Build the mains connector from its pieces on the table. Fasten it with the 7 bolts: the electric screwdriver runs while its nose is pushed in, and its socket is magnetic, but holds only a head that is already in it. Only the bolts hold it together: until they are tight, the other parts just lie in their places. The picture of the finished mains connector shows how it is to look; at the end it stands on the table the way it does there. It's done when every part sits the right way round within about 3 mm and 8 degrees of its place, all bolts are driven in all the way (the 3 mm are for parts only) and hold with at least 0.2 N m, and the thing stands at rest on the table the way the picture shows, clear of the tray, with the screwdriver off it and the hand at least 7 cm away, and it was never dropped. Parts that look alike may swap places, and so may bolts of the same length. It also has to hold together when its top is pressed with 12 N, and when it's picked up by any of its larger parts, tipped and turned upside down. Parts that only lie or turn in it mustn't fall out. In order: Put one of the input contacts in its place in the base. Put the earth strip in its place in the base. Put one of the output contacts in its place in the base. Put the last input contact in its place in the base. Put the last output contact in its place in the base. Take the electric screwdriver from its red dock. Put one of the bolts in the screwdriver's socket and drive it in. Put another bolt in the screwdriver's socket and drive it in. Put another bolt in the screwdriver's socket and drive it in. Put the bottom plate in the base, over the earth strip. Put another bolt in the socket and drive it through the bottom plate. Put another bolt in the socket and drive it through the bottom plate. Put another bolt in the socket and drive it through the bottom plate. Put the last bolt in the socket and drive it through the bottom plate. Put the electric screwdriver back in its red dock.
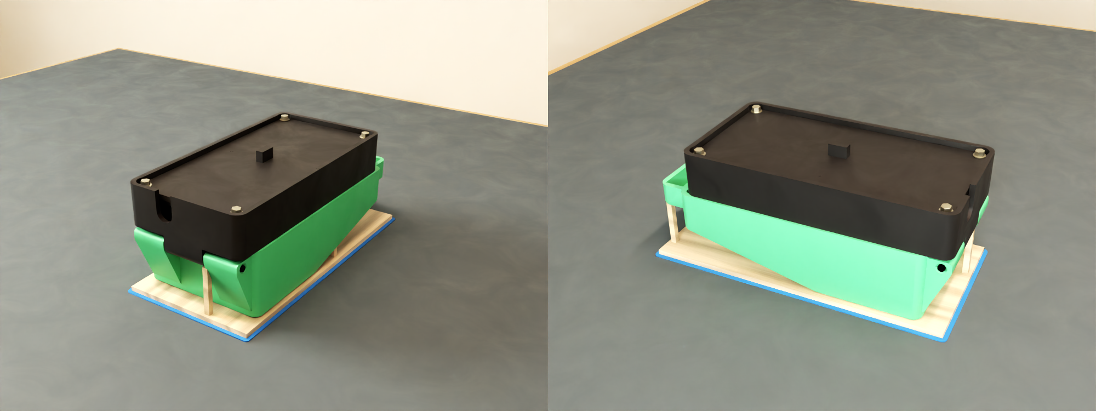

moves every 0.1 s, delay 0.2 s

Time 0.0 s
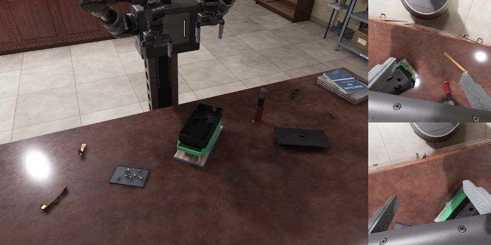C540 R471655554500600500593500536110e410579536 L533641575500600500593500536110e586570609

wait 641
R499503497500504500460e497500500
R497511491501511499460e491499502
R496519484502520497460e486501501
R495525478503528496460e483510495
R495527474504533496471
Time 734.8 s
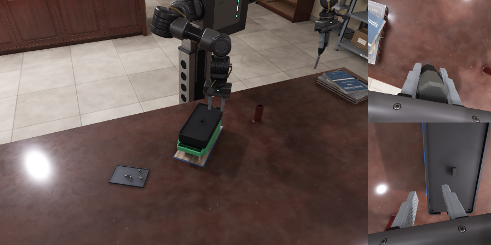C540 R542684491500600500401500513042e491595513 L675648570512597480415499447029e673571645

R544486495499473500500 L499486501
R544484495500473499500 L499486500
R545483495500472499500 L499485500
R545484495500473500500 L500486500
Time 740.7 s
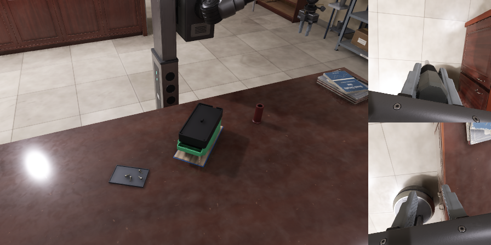C540 R677666652500600501547501412042e621587621 L623635756523597504522499402029e548564774

R499499501 B432500497
B429500497
L497498500 B427500498
B426500498
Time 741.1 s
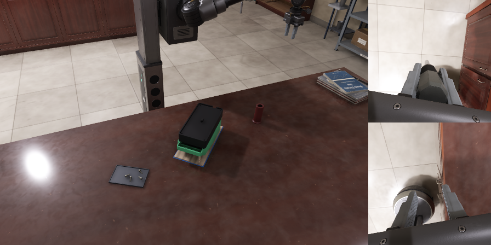C540 R651666642500600501547501412042e596587611 L597635746523597504522499402029e523564764

R499500500 B426501497
B427501497
B430501499
R500500502 L499498502 B434500501
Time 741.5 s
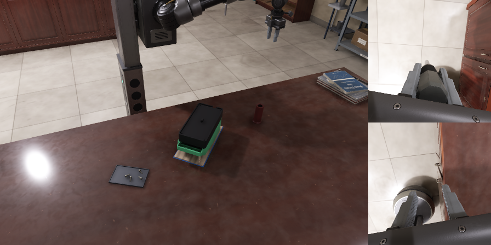C540 R622666630500600501546501411042e567587599 L569635734523597504521499402029e495564753

R501500504 L499499503 B438500500
B444500499
R501501500 B449501498
B457500499
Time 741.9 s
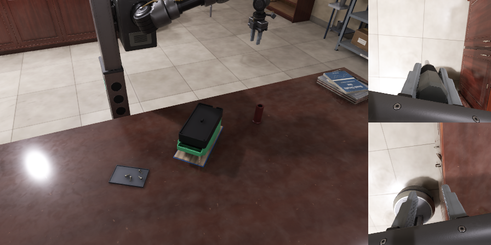C540 R598666622500600501546501411042e542587591 L544635726523597504521499402029e470564745

R501501499 B464500500
R501501502 B473500501
B482500500
B491500501
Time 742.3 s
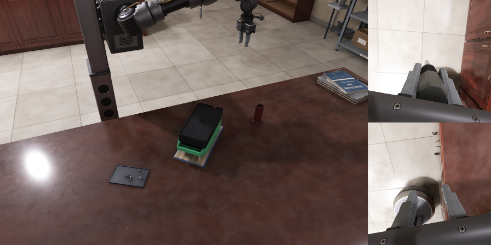C540 R583666615501600501546501411042e527587585 L530634720524597504520500402029e456564739

hold
R502501501 L501500501
L500499501500499500500
L498499501
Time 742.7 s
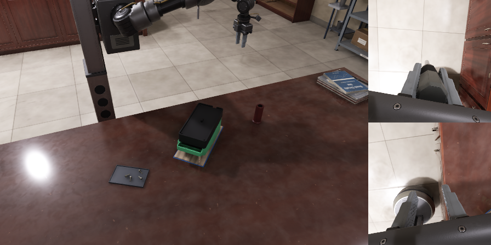C540 R581666615500600501546501411042e525587585 L528635719523597504520499402029e454564739

R498499500
R499500498 L499499498
hold
hold
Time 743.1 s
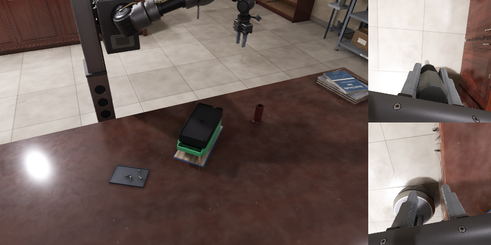C540 R581666615500600501546501411042e525587585 L527635720523597504522499402029e454564739

L500499500
hold
hold
hold
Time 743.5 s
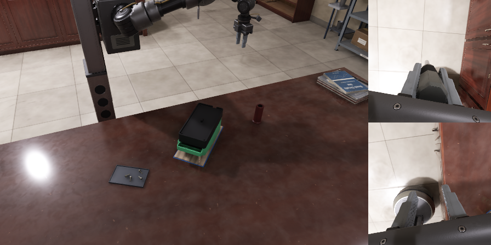C540 R581666615500600501546501411042e525587585 L528635720523597504522499402029e454564739

hold
hold
hold
R499500499 L500499499 B500500497
R499500495500501500500 L501499496500501500500 B501500492
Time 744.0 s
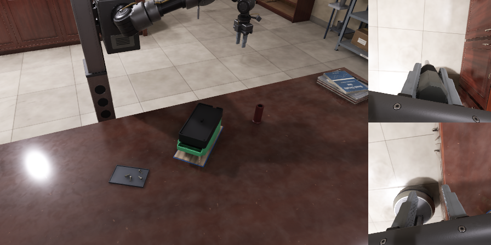C540 R581666615500600501546501411042e525587585 L528635720523597504522499402029e454564739

R499500488500502500500 L505499491500502500500 B502500484
R499500480500503500500 L510499485500503500500 B503500475
R499500475500504500500 L512499480500503500500 B504500467
R497500473501504500500 L512498479501504500500 B505500459
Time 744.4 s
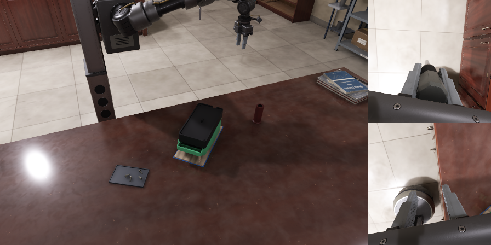C540 R581666605500600500540500408042e525586575 L534635712524597503515499401029e461564734

R496500475501503500500 L510498480501504500500 B506500453
R494499477500503500500 L508499482500504500500 B507500447
R494499480500503500500 L507499483500503500500 B508500441
R493499481500504500500 L506499484500503499500 B508500435
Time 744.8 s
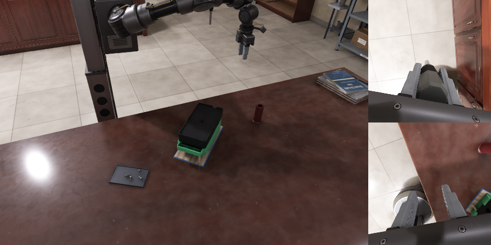C540 R577666571501600501523501403042e518585549 L550635686523597499497499400029e481564718

R493500481500503500500 L505499483500503499500 B509499429
R491499481500503500500 L503498482500503500500 B510499423
R491500484500503500500 L502498484500503500500 B510499421
R492500488 L501499488 B510499418
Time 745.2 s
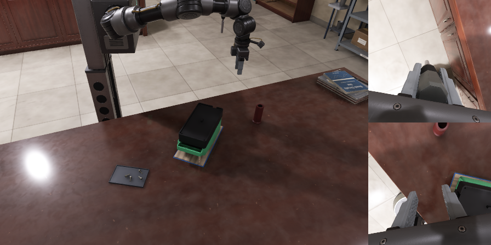C540 R562666531501600501499501400042e501584521 L565635648523597493473499404029e503565695

R493499492500502500500 L499499492 B510499416
R493498494 L499498493500501500500 B511499412
R493499494500501500500 L498498493500502500500 B511499412
R494500495 L498499494 B511499412
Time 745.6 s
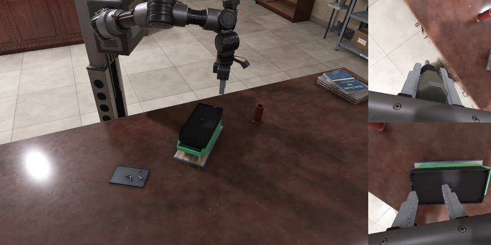C540 R536666492501600500472501404042e474584497 L569635604520597487449499414029e520565665

B511499413
R500499501 B511499415
R502498503 L500498504 B511499415
R503499503 L501498505 B510499419
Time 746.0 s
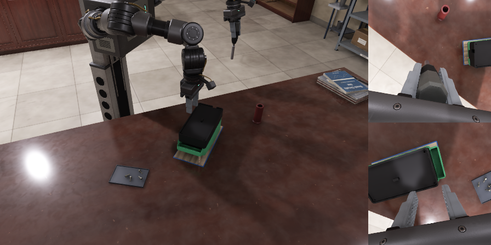C540 R502666461501600501448501414042e443584482 L563635561516597482428499431029e531565633

R505500503500499500500 L502498506500499500500 B510499423
R509499504 L503499508500498500500 B509499427
R512499505500498500500 L505499510500498500500 B508499432
R514499506500498500500 L507499512500498500500 B508499438
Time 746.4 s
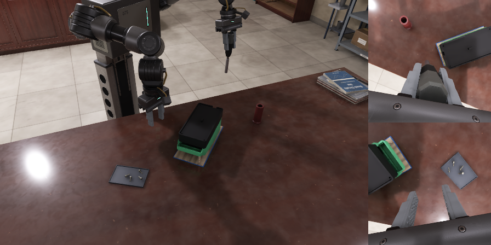C540 R469666444501600500431501428042e417584477 L550635529512597480415499448029e535565605

R515499506500497500500 L508498513500497500500 B507499443
R517500504500497500500 L510498513500497500500 B506499451
R519500504499497500500 L511499514500497500500 B505499457
R521499505499497500500 L512499515499497500500 B505499464
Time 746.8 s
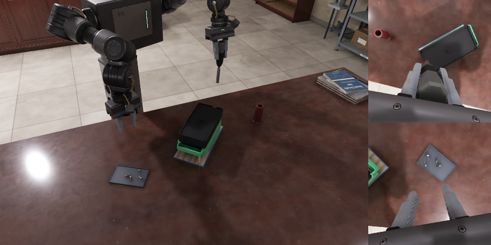C540 R447666436501600501422501437042e401585478 L539635510509597478409499459029e536565587

R522499504500497500500 L513499516500496500500 B504499472
R524499504500496500500 L515498517500496500500 B502500480
R525499504500496500500 L516499516500496500500 B501500488
R525499505500496500500 L515499517500496500500
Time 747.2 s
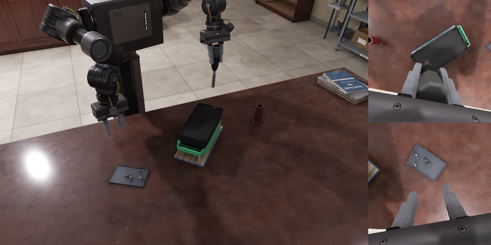C540 R441666434501600500420501441042e399586480 L535635504508597478407500463029e539564580

R523499504500496500500 L513499516500497500500e510497514
R518500503 L511499513500498500500
R510500502 L506499508500498500500
R505500501499499500500 L502498504
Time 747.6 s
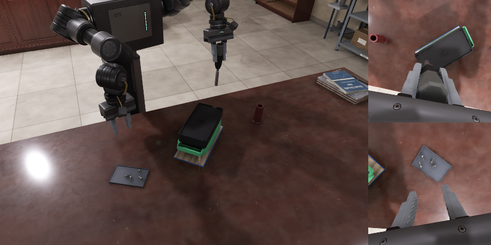C540 R449666435501600500422501437042e407587483 L540635509509597478409499460029e543564585

hold
hold
L500499501
hold
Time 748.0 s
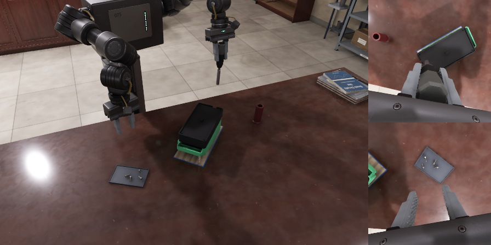C540 R450666435501600500423501436042e408587483 L541635509510597478409500458029e544564586

hold
hold
hold
hold
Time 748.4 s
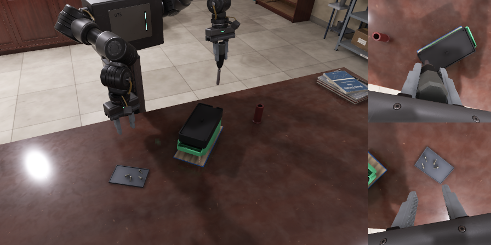C540 R450666435501600500423501436042e408587483 L541635510510597478409500458029e544564586

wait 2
R500501500 L500500501
R500506500 L500505500
R500514501e500514500 L500513500e500514500
R500522501e500523501 L500521500e499523500
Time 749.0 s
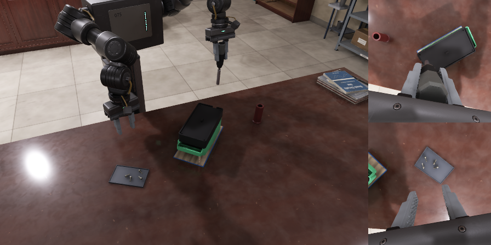C540 R450667435501600500423501436042e408588483 L541635510510597478409500458029e544564586

R499526500e500528502 L500526501e498529501
R500523499e500525502 L500523500e497526501
R500517500e500519502 L499517501e497520501
R500508501 L499507501
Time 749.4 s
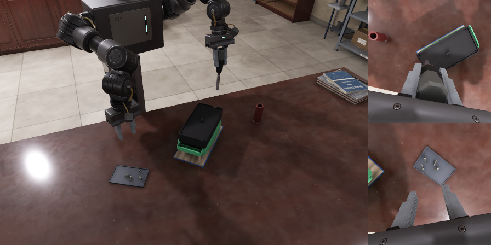C540 R450676435501600500423500436042e408598483 L541644510510597478409500458029e545574585

hold
hold
hold
hold
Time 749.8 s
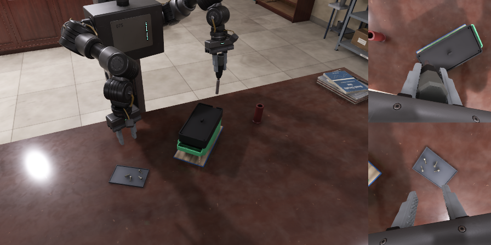C540 R450678435501600500423501436042e408600483 L541647510510597478409500458029e544576586

hold
hold
hold
hold
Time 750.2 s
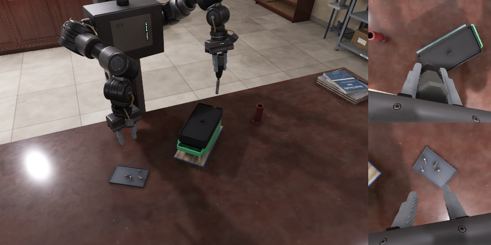C540 R450679435501600500423501436042e408600483 L541647510510597478409500458029e544576586

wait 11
R500502500500502500500
R502508501500512500500
R503516501500522500500
R504519501500529500500
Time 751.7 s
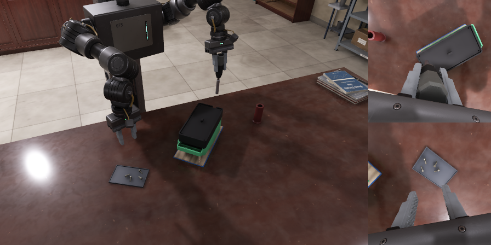C540 R451680435501600500419500441042e409601483 L541647510510597478409500458029e544576586

R503519501500532500500
R503517501500534500500
R502517501500534500500
R502516501500534500500e502512498
